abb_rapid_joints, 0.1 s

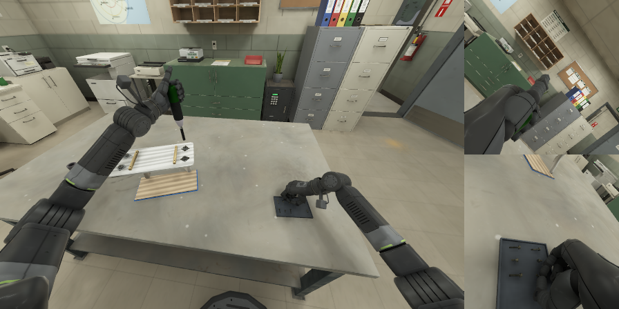R joints 39 34 -35 80 72 -69 -43, 516 -191 762, -4 2 -100, 46 89 0, 0, tips 18 40 106, 19 54 107, 6 43 69, -10 41 62, -21 40 56. L joints 53 47 -30 96 43 -22 105, 651 238 1203, 54 -84 8, -83 -54 -12, 0, tips 65 -95 80, 22 -43 79, 5 -41 79, -11 -37 77, -29 -45 77. Torso joints 278. Base. Head 7 38. Camera 105 12 1377, 75 10 -65, 13 -99 -1
T_ROB_R: MoveAbsJ [38.9,34.0,-35.3,80.0,72.1,-68.9,-43.2], vmax, fine, tool0;
T_ROB_R: g_MoveTo 0.0;
T_ROB_R: Set_thumb [17.7,40.3,105.8];
T_ROB_R: Set_index [19.0,53.7,107.1];
T_ROB_R: Set_middle [6.4,43.4,68.9];
T_ROB_R: Set_ring [-10.4,40.9,61.5];
T_ROB_R: Set_little [-21.3,40.3,55.8];
T_ROB_L: MoveAbsJ [53.4,47.0,-29.6,96.2,43.2,-22.2,105.2], vmax, fine, tool0;
T_ROB_L: g_MoveTo 0.0;
T_ROB_L: Set_thumb [65.2,-95.1,79.7];
T_ROB_L: Set_index [21.5,-43.4,79.2];
T_ROB_L: Set_middle [4.8,-40.6,78.5];
T_ROB_L: Set_ring [-11.0,-37.1,76.8];
T_ROB_L: Set_little [-28.6,-45.2,77.1];
Set_torso [278.1];
Set_base [0.0,0.0,0.0];
Set_head [7.4,37.7];

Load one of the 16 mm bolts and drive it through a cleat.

T_ROB_R: MoveAbsJ [38.8,35.2,-35.1,83.4,70.9,-69.1,-40.3], vmax, fine, tool0;
T_ROB_R: Set_thumb [17.8,41.3,105.2];
T_ROB_R: Set_index [19.0,52.6,106.1];
T_ROB_R: Set_middle [6.4,43.5,69.1];
T_ROB_R: Set_ring [-10.5,40.9,61.5];
T_ROB_R: Set_little [-20.9,40.3,55.4];
T_ROB_L: MoveAbsJ [54.0,46.6,-30.9,99.0,44.6,-23.2,105.0], vmax, fine, tool0;
T_ROB_L: g_MoveTo 0.5;
T_ROB_L: Set_thumb [64.0,-95.7,79.8];
T_ROB_L: Set_index [21.7,-43.8,74.9];
T_ROB_L: Set_middle [5.0,-41.7,73.4];
T_ROB_L: Set_ring [-11.0,-37.6,72.0];
T_ROB_L: Set_little [-28.6,-44.7,75.5];
